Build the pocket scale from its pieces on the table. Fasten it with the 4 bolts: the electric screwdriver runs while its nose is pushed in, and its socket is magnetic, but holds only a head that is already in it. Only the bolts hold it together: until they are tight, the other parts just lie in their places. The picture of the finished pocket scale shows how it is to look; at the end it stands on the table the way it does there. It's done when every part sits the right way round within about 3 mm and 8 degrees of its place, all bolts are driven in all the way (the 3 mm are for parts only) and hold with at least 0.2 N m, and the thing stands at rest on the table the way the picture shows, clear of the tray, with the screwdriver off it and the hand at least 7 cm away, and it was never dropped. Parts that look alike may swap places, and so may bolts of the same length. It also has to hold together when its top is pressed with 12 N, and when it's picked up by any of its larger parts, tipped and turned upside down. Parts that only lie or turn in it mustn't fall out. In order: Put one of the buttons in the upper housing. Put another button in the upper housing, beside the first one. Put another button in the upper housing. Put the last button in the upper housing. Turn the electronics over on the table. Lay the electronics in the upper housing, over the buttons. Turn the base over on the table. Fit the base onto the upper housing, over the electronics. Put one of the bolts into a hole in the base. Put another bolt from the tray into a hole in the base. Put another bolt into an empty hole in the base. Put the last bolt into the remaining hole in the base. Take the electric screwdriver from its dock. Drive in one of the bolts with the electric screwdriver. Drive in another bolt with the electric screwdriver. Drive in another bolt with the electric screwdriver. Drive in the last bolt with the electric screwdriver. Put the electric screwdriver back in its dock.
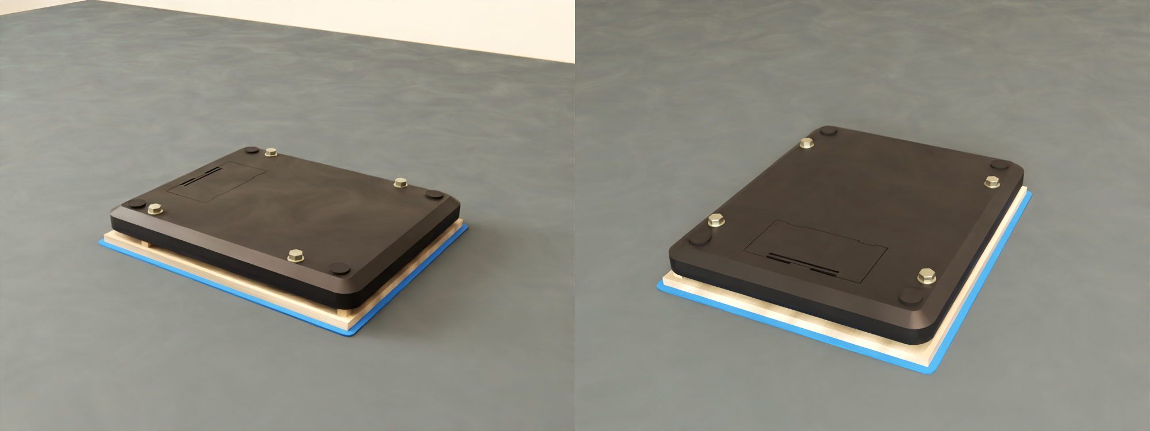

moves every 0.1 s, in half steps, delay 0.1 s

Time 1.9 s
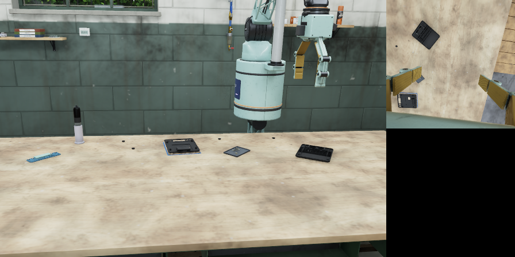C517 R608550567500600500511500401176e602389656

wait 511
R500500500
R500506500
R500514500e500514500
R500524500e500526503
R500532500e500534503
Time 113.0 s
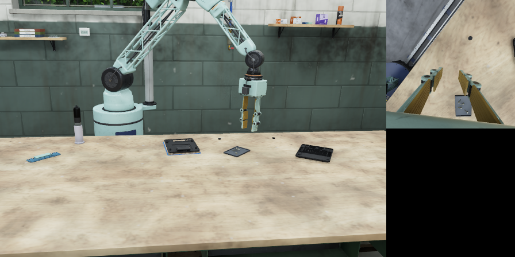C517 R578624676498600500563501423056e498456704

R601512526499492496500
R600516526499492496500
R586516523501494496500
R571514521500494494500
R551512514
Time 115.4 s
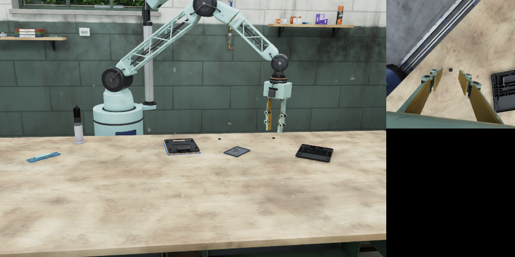C517 R610628685500600500570500429056e517475709

R501504498502494500500
R501510498503488497500
R500518498505480497500
R499522494507476494500
R500524494509474494500
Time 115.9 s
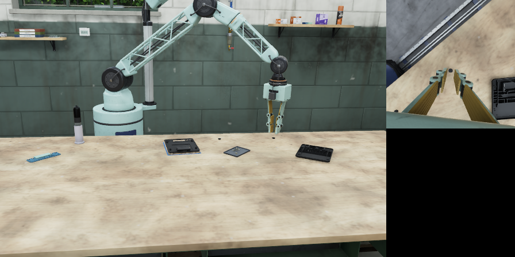C517 R610631685502600503578500438024e518476707

R499522496509476494500
R498522499505482495500
R498518500503490497500
R498514500
R500512500
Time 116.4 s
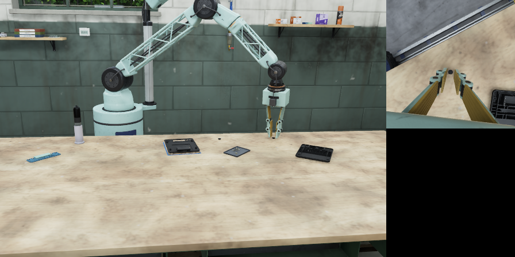C517 R610637684505600509587500452024e518478703

R498508500
hold
R500502500
R502502500500500500488
hold
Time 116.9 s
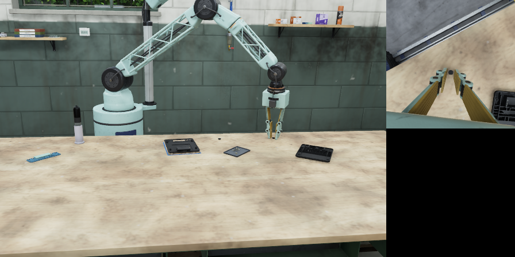C517 R610638684505599509587500451024e519479703

hold
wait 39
R500500500
R500494500
R498488500
R494478500500498500500
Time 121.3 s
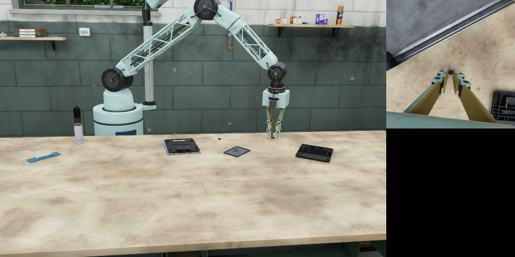C517 R610638684505599509587500451016e519479703

R487472497500496500500
R470468495498494500500
R452466491498490500500
R431470489498486500500
R416474486497484503500
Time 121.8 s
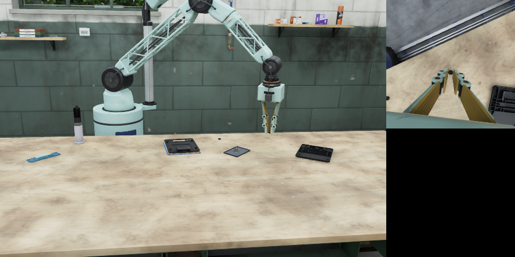C517 R601630682506600508590498457016e512471703

R408478486497482503500
R403482485497480503500
R403486483497480505500
R405488483495482505500
R405490483495482505500
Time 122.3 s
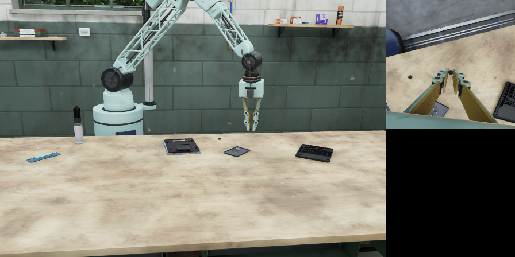C517 R576625678506600505596495474016e497456702

R403492483497482505500
R402494481497482505500
R402496479495482505500
R404500481495482505500
R405502483498482507500
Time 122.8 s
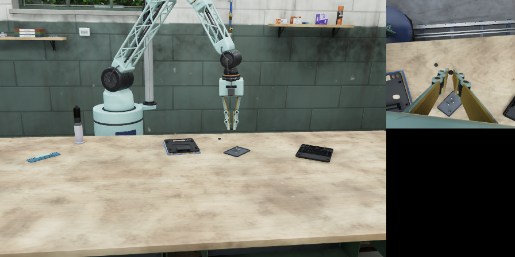C517 R549623673506600502599495491016e482445701

R403502483498482507500
R403504485497484505500
R405506485497484505500
R403510483498486507500
R403512483500486506500
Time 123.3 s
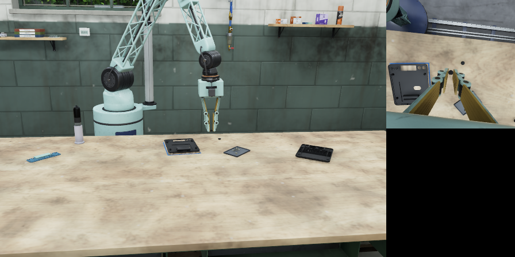C517 R522624669504600500600496508016e470438698

R403516483500486506500
R409520484500488506500
R423524489500492506500
R442524492500494506500
R462522495497494505500
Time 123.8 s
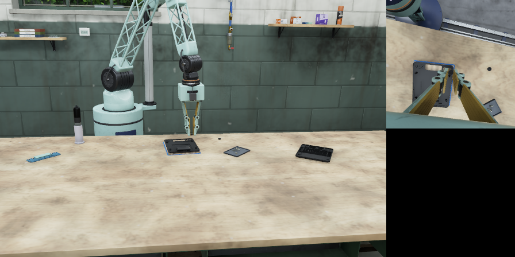C517 R498630665502600501598498518016e461436691

R481518499
R494514500
hold
R500502500500500502500
hold
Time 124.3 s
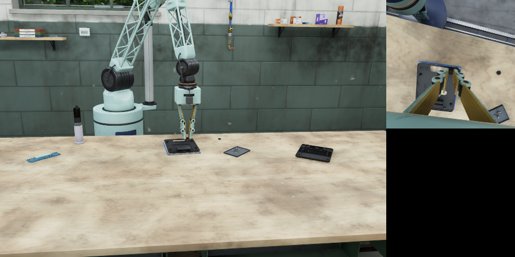C517 R495633664500600500598500520016e463438689

hold
hold
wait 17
R498502500
R498504500
R500506502
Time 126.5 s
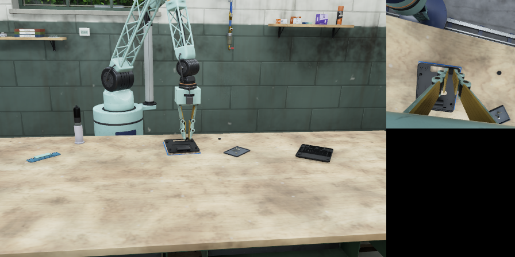C517 R494634664500600500598500520016e463438688

R500506502
R498508500
R498506500
hold
R502502500
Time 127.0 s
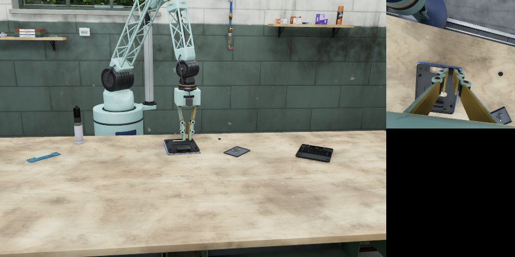C517 R494635665500600500598500520016e464439687

hold
hold
R500500500500500498500
hold
hold
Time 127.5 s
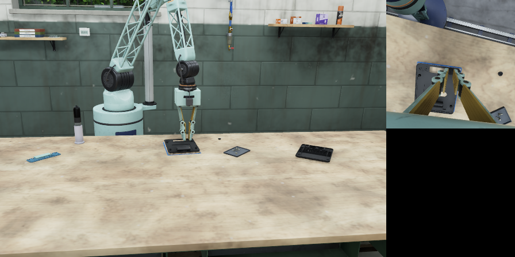C517 R494635664501600500598499520016e464439687

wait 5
R500502500
hold
hold
R500502502
hold
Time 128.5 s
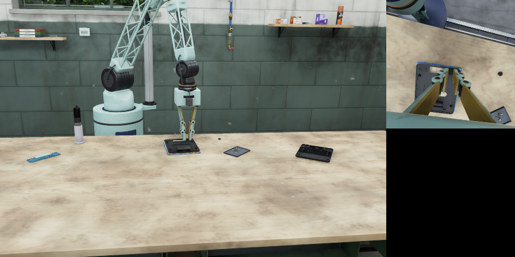C517 R494635664500600500598500520016e464439687

hold
hold
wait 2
R500500500500500500514
R500500500500500500504
hold
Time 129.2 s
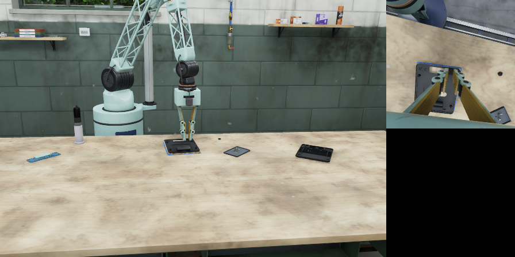C517 R495635665501600500598499520019e464439687

hold
hold
R500498500
R500494500
R500484500
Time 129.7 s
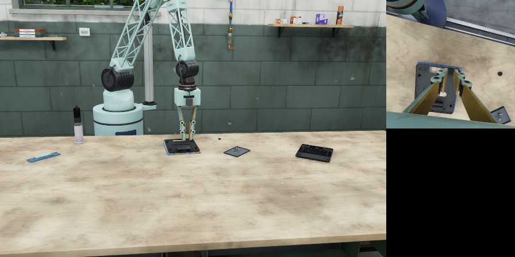C517 R495635665501600500598499520020e464439688

R500476500
R500470500
R500470500
R500476500
R500484500502500501500
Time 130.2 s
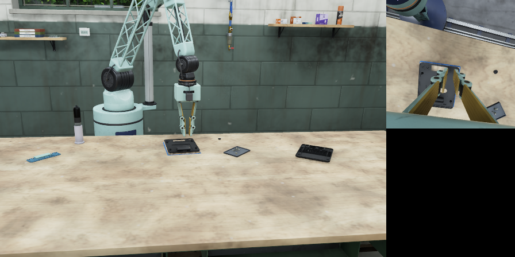C517 R495629665501600499598499520020e459435692

R500492500
hold
hold
hold
hold
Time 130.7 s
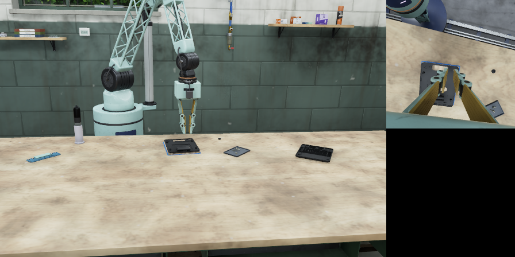C517 R494626665500600500598500520020e457433693

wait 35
R502500501500502500500
R507500502500506500500
R513498503500512500536
R520496505500518500500
R527496508500524500500
R534498510500530500500
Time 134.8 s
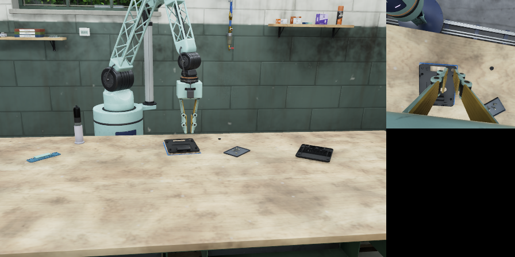C517 R497626665500600500599500511021e458434694

R538498513500534500500
R540496512500536498500
R540498512500536498500
R538498513501536498500
R540498512501536498500
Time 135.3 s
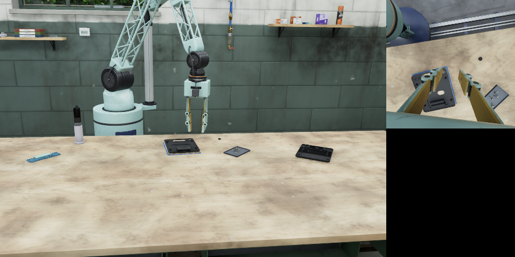C517 R507625669500600499598500479056e463435697

R538498511500534500500
R540502511500534500500
R540504512501536498500
R538504513501536498500
R538504513500534498500
